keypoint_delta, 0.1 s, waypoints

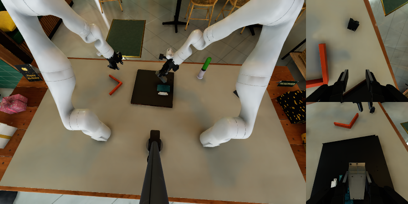R 57 685 570, -58 81 -3, 18 16 97, 35. L -254 707 663, 20 96 21, 52 -29 80, 41. Camera 805, 0 89 45, 100 0 0

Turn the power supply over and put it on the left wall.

R481498512542526511538519492 L490505520460509504444496512
